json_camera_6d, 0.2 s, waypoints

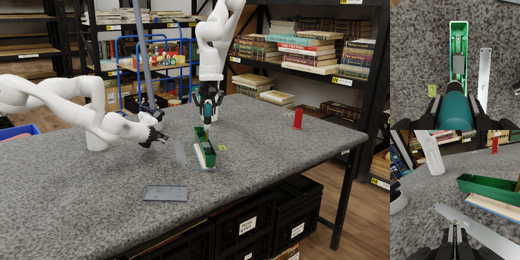R -132 28 1361, 49 12 86, 76 42 -49, 2. L 52 -81 1316, -1 93 37, -99 5 -14, 37. Camera 628, 1 -93 -37
{"right": {"position": [-0.132, 0.028, 1.361], "rotation": [0.423, -0.898, -0.119, 0.762, 0.424, -0.489], "gripper": 0.002}, "left": {"position": [0.052, -0.081, 1.316], "rotation": [0.144, 0.372, -0.917, -0.990, 0.048, -0.135], "gripper": 0.037}}

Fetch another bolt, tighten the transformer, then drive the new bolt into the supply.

{"right": {"position": [-0.132, 0.028, 1.361], "rotation": [0.426, -0.895, -0.132, 0.759, 0.433, -0.486], "gripper": 0.000}, "left": {"position": [0.051, -0.111, 1.305], "rotation": [0.143, 0.371, -0.918, -0.990, 0.047, -0.135], "gripper": 0.027}}
